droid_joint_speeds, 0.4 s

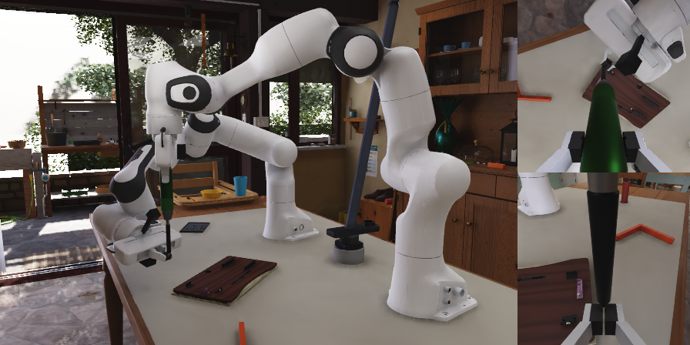R joints -20 68 51 89 28 63 58, 606 17 111, -48 84 -26, 87 50 0, 2. L joints 9 16 25 100 -8 65 20, 599 28 325, 1 0 -100, -29 -96 0, 33. Camera 863 1145 487, -42 -90 -14, -90 43 -1

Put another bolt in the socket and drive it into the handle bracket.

[0.00, 0.00, 0.00, 0.00, 0.00, 0.00, 0.00, 0.99, -0.02, 0.01, 0.02, 0.00, 0.00, 0.00, -0.24, 1.00]
